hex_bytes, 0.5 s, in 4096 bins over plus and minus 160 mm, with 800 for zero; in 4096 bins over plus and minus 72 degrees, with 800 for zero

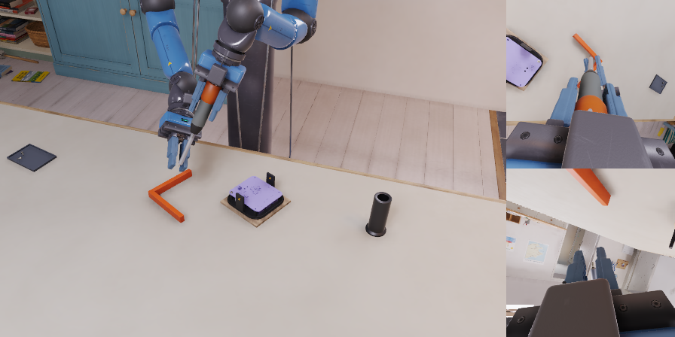R -177 687 879, 1 43 -90, 86 45 22, 18. L -109 548 894, -41 89 -19, -90 -37 22, 37. Base. Camera 807, 0 62 78, 100 0 0

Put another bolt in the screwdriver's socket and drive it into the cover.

76D8507557E48449E8DA47CB5FD6E189780065BB6C800800800
